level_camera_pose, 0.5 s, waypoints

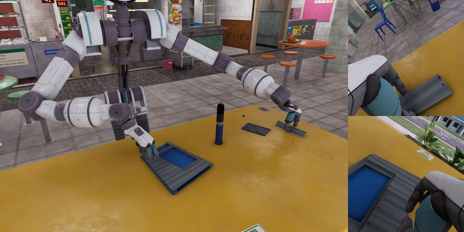R -137 642 944, 10 99 7, 71 -2 -71, 2, tips 24 42 133, 27 75 135, 9 54 93. L 686 677 1278, 1 100 1, -86 2 -51, 21, tips 21 -29 153, 22 -86 155, 9 -54 93. Base. Camera 1458, -1 42 91, 100 3 0
R466660486510599507571498429002t500500500i500500500m500500500 L671669570501600501414502449021t500500500i500500500m500500500 B500500500

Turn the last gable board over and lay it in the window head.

Rt500501500i500499500 L670670568502600502414502449021t500501500m500499500
